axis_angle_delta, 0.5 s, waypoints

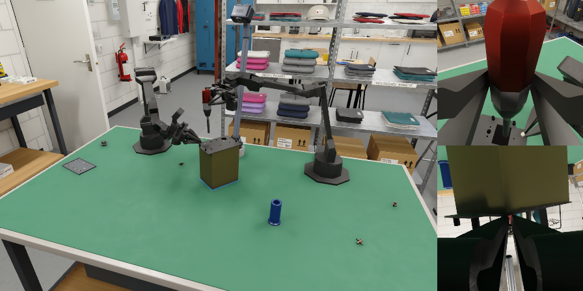R 288 -94 957, -11 95 -30, -99 -10 5, 2. L 289 -53 1133, 84 -43 -34, -47 -88 -4, 33. Camera 1341 318 1507, -85 -26 -45, -29 96 0

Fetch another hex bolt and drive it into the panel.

right position: 0.0 0.0 0.0; gripper: 0.0
left position: -1.2 -3.3 -0.9; rotation: -0.79 -0.10 -0.61 3.8; gripper: 2.8
